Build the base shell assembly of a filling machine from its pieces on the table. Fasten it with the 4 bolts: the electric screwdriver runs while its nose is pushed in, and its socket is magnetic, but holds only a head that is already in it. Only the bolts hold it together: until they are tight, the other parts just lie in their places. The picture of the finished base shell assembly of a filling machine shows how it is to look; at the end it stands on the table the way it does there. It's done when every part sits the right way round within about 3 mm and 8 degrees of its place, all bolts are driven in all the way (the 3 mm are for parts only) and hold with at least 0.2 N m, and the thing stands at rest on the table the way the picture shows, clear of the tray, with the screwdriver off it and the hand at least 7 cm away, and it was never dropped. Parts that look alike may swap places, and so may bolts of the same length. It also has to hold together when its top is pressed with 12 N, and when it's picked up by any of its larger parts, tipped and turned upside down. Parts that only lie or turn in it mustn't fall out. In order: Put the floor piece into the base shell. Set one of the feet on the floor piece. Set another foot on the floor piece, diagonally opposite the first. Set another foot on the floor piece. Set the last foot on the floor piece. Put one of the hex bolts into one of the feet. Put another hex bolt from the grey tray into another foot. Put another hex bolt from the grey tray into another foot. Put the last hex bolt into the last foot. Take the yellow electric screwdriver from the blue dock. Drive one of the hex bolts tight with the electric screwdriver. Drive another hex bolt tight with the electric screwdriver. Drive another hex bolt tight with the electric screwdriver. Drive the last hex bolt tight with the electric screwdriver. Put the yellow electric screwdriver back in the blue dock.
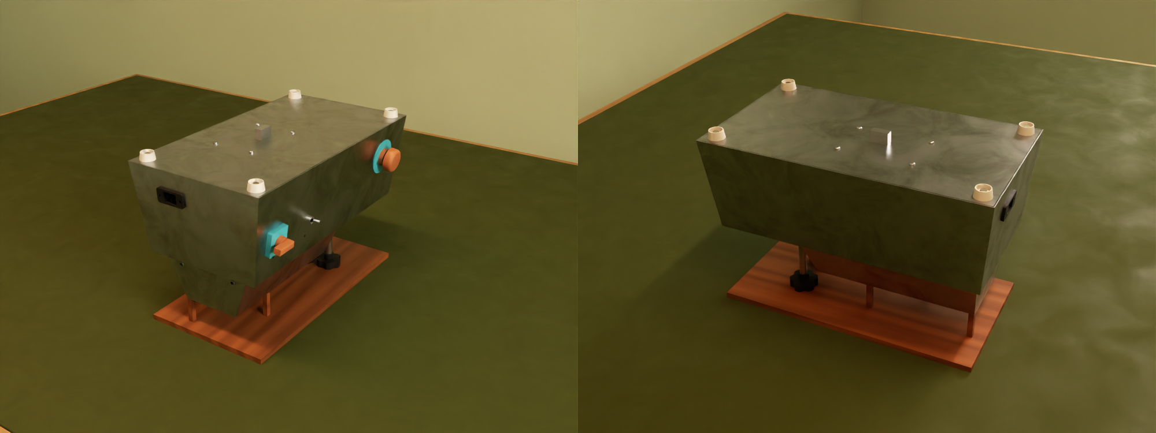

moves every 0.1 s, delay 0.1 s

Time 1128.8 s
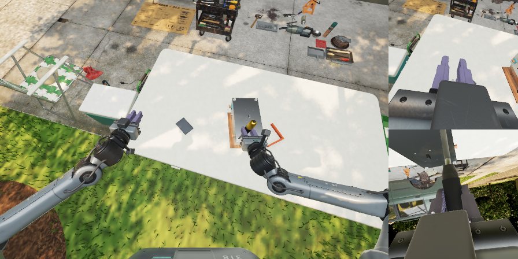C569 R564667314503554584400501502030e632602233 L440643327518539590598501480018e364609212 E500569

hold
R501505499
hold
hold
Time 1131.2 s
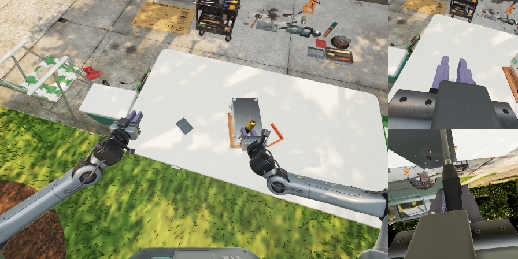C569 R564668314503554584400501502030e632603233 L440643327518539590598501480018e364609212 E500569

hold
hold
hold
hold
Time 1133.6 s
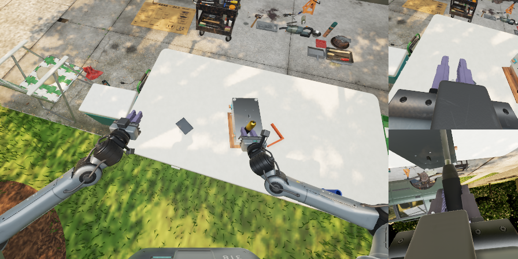C569 R564669313503554584400501502030e630611223 L440643327518539590598501480018e364609212 E500569

hold
hold
hold
hold
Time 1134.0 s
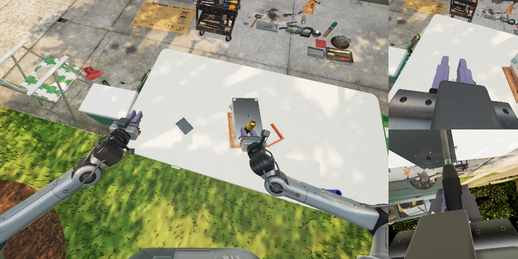C569 R564669313503554584400501502030e630611223 L440643327518539590598501480018e364609212 E500569

hold
hold
hold
hold
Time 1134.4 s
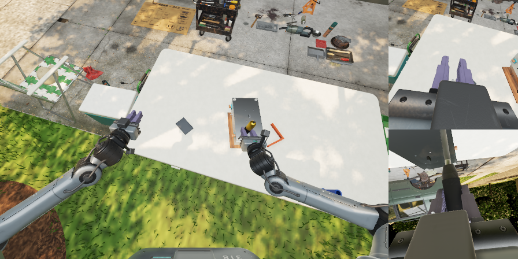C569 R564669313503554584400501502030e630611223 L440643327518539590598501480018e364609212 E500569

hold
hold
hold
hold
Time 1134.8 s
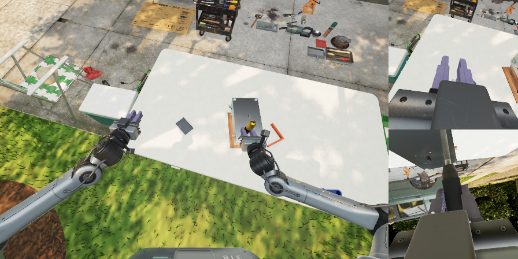C569 R564669313503554584400501502030e630611223 L440643327518539590598501480018e364609212 E500569

hold
hold
hold
hold
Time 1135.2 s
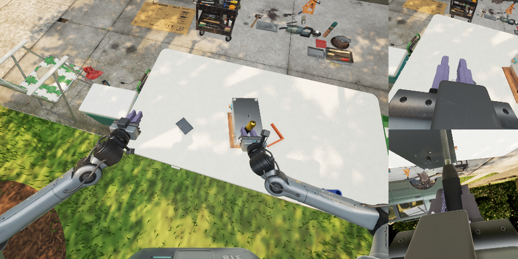C569 R564669313503554584400501502030e630611223 L440643327518539590598501480018e364609212 E500569

hold
hold
hold
hold
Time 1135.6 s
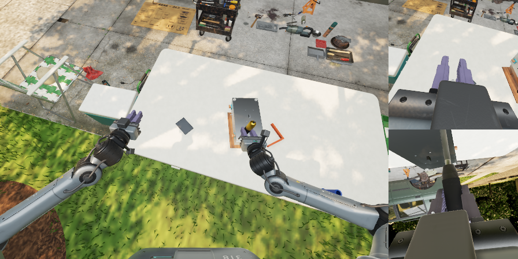C569 R564669313503554584400501502030e630611223 L440643327518539590598501480018e364609212 E500569

hold
hold
hold
hold
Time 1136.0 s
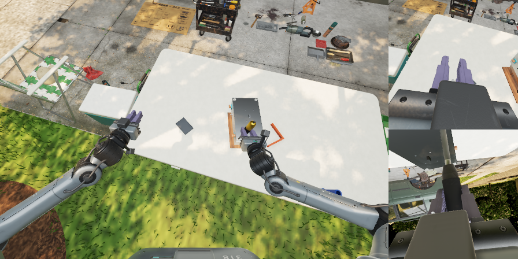C569 R564669313503554584400501502030e630611223 L440643327518539590598501480018e364609212 E500569

hold
hold
hold
hold
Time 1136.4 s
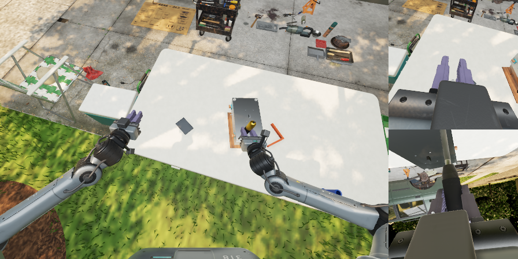C569 R564669313503554584400501502030e630611223 L440643327518539590598501480018e364609212 E500569

hold
hold
hold
hold
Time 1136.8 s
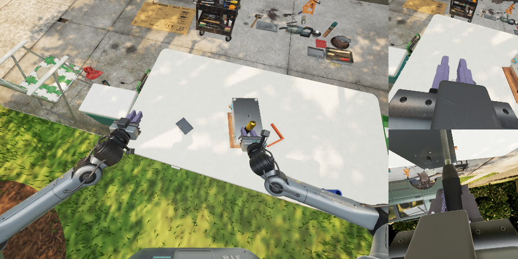C569 R564669313503554584400501502030e630611223 L440643327518539590598501480018e364609212 E500569

hold
hold
hold
hold
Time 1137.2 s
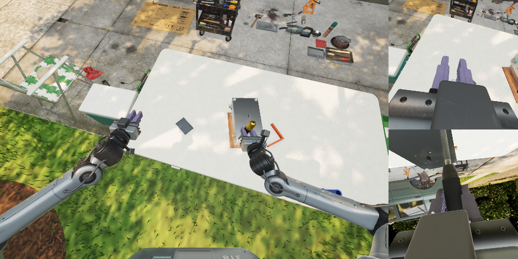C569 R564669313503554584400501502030e630611223 L440643327518539590598501480018e364609212 E500569

hold
hold
hold
hold
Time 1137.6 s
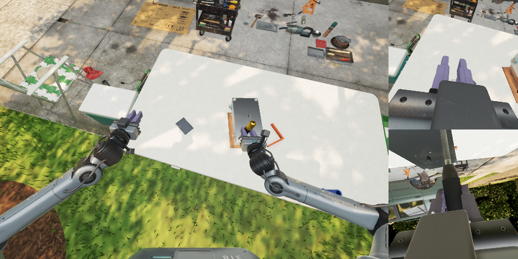C569 R564669313503554584400501502030e630611223 L440643327518539590598501480018e364609212 E500569

hold
hold
hold
hold
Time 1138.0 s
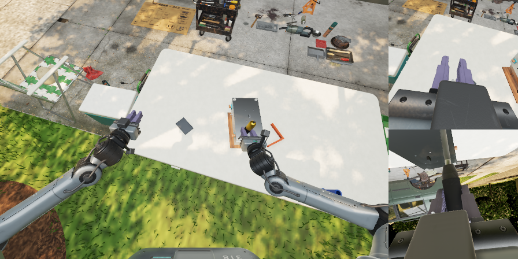C569 R564669313503554584400501502030e630611223 L440643327518539590598501480018e364609212 E500569

hold
hold
hold
hold
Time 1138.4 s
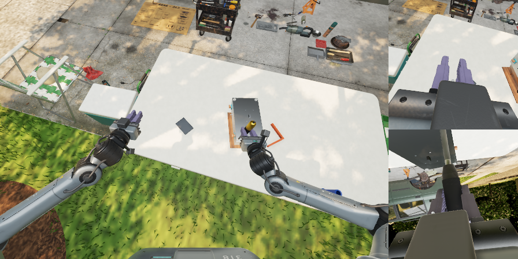C569 R564669313503554584400501502030e630611223 L440643327518539590598501480018e364609212 E500569

hold
hold
hold
hold
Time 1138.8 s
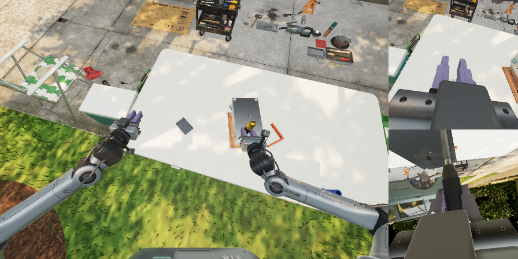C569 R564669313503554584400501502030e630611223 L440643327518539590598501480018e364609212 E500569

hold
hold
hold
hold
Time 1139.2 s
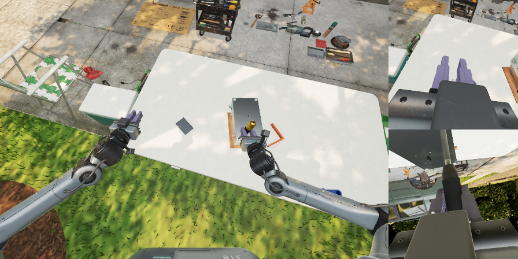C569 R564669313503554584400501502030e630611223 L440643327518539590598501480018e364609212 E500569

hold
hold
hold
hold
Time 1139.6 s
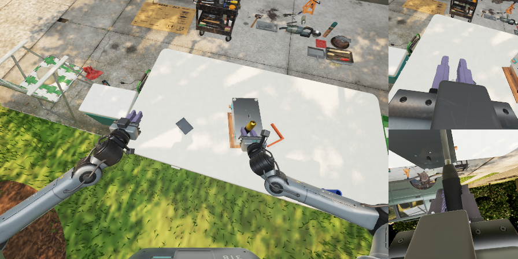C569 R564669313503554584400501502030e630611223 L440643327518539590598501480018e364609212 E500569

hold
hold
hold
hold
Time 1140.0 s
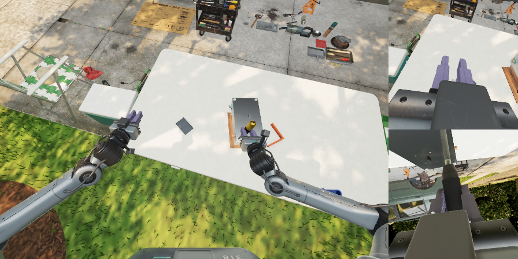C569 R564669313503554584400501502030e630611223 L440643327518539590598501480018e364609212 E500569

hold
hold
hold
hold
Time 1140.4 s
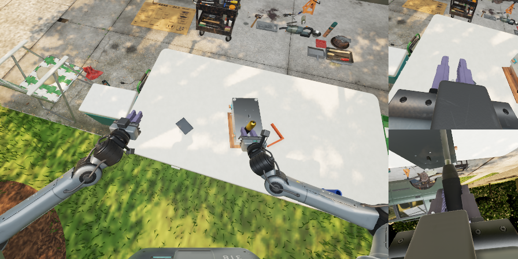C569 R564669313503554584400501502030e630611223 L440643327518539590598501480018e364609212 E500569

hold
hold
hold
hold
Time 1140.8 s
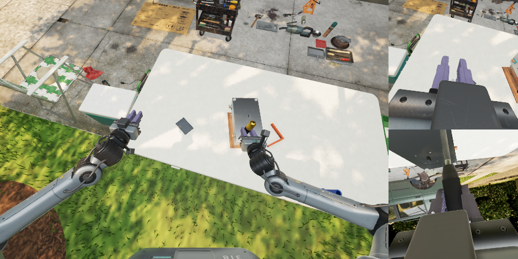C569 R564669313503554584400501502030e630611223 L440643327518539590598501480018e364609212 E500569

hold
R501504499
R501498499
R501491499
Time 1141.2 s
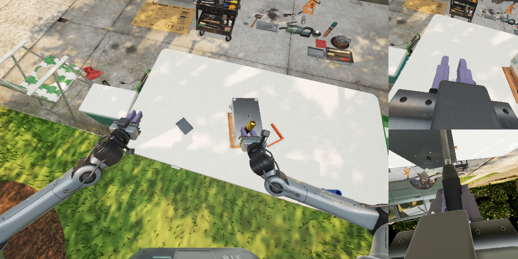C569 R564669313503554584400501502030e630611223 L440643327518539590598501480018e364609212 E500569

R501486499
R503479500
R513475501
R525473502
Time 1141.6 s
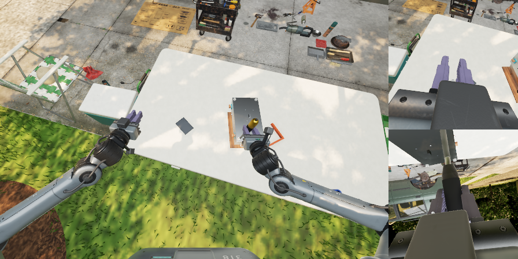C569 R565662313503555583400502503030e632608223 L440643327518539590598501480018e364609212 E500569

R539476502
R548482503
R552489503501500500500
R550497502
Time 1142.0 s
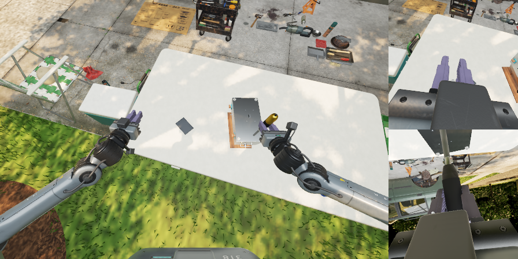C569 R583653314503555584400502503030e642589217 L440643327518539590598501479018e364609212 E500569

R543509501
R533517501501500500500
R518520500
R505517500
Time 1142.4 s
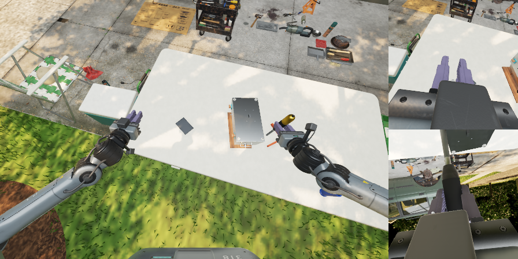C569 R598656315503554584400502502030e645578212 L440643327518539590598501480018e364609212 E500569

R500509500
R500502500
hold
hold
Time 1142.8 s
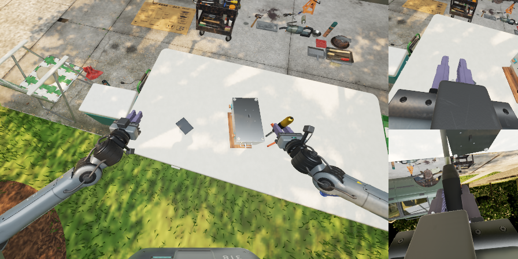C569 R600661315503554584400502503030e644580212 L440643327518539590598501480018e364609212 E500569

hold
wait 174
R499500501
R496503502497500500500
R492506502494500499500
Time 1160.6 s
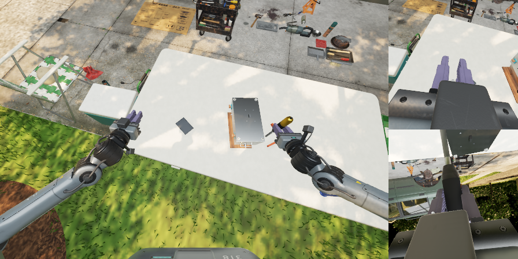C569 R599662315503554584400502503030e644581212 L440643327518539590598501480018e364609212 E500569

R492507502494500498500
R494508501495500499500
R498508500
R500507500499500500500
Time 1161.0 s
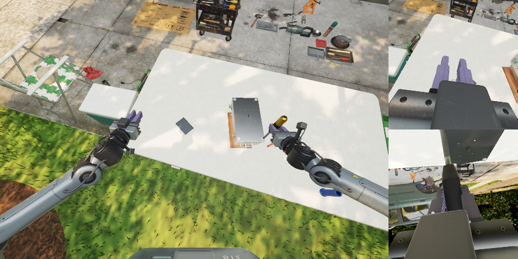C569 R596664316504561579400504502030e643583214 L440643327518539590598501480018e364609212 E500569

hold
hold
hold
hold
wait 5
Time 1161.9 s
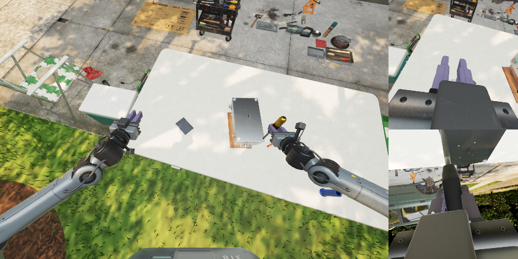C569 R596666316504561579400504502030e643584215 L440643327518539590598501480018e364609212 E500569

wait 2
R501499499
R501498499
hold
R500499501
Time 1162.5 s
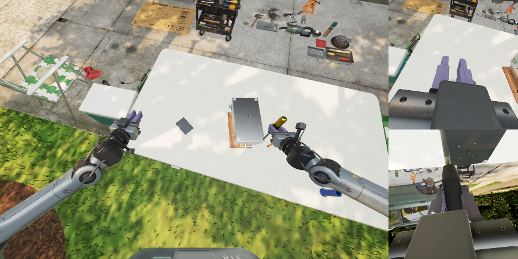C569 R597666315504562579400504502030e643584215 L440643327518539590598501480018e364609212 E500569

R500501501
R500501501
R500501501
hold
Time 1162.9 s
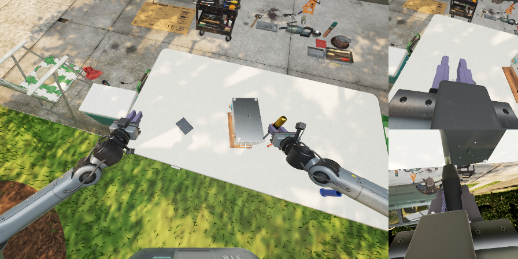C569 R597666316504561579400504502030e643584215 L440643327518539590598501480018e364609212 E500569

R500501501
R500501501
R500501502
hold
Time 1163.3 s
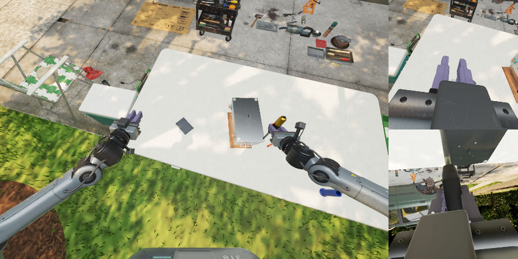C569 R597667316505562579400504502030e643585215 L440643327518539590598501480018e364609212 E500569

R500499502
hold
R500499502
R499500504499500499500
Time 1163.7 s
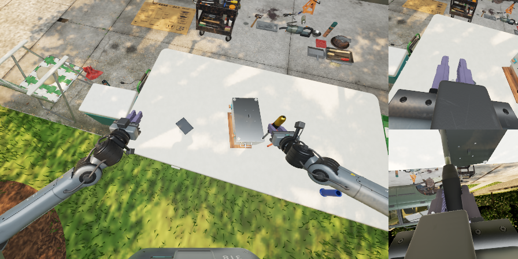C569 R596667317504562578400504502030e643585215 L440643327518539590598501480018e364609212 E500569

R498500505498500499500
R498500505497500499500
R499500505497500499500
R499500505497500499500
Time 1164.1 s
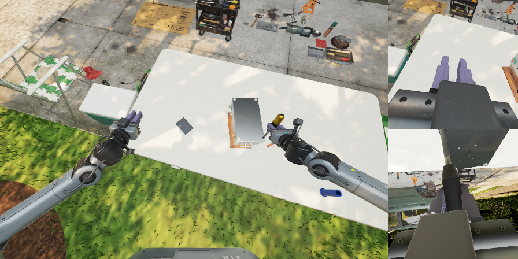C569 R596667318506566575400506502030e642586217 L440643327518539590598501480018e364609212 E500569

R499500504497500499500
R500500503498500499500
hold
hold
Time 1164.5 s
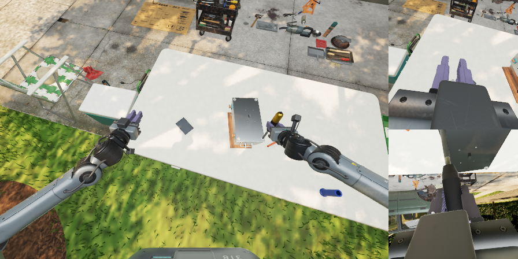C569 R596667320506569572400507502030e642587219 L440643327518539590598501480018e364609212 E500569

R500499500
hold
hold
hold
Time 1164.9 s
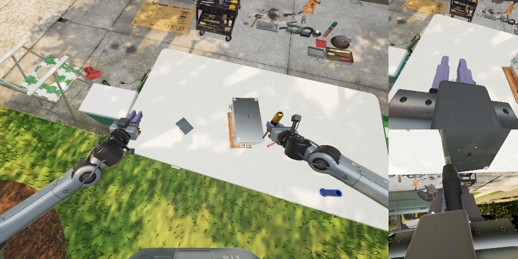C569 R596667320506569572400507502030e642587219 L440643327518539590598501480018e364609212 E500569

hold
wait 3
R501501500
R501502500
hold
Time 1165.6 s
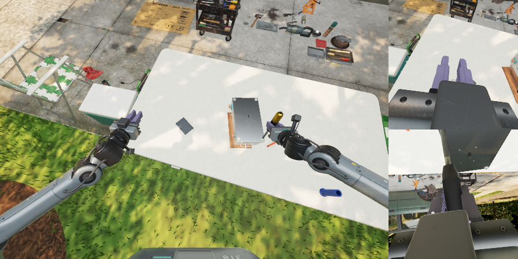C569 R596667320506569572400507502030e642587219 L440643327518539590598501480018e364609212 E500569

hold
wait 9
R501502499
R502501496504499500500
R503500492507499501500
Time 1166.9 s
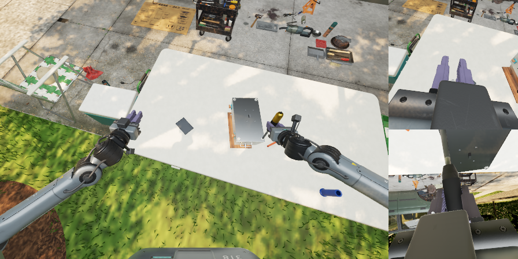C569 R596667320506568573400507502030e642587219 L440643327518539590598501480018e364609212 E500569

R503500489508500502500
R503500489509500502500
R503500488509500501500
R504500488508500501500
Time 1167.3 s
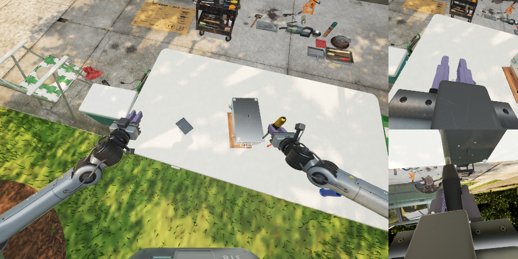C569 R597667315504558581400504502030e643585215 L440643327518539590598501480018e364609212 E500569

R503501492505500501500
hold
hold
hold
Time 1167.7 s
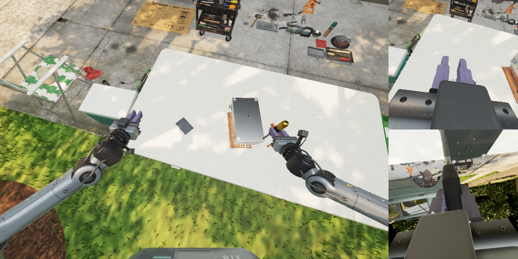C569 R597666313503554584400502502030e643585213 L440643327518539590598501480018e364609212 E500569

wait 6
R501502500
R501504500
R501504500
R501504499
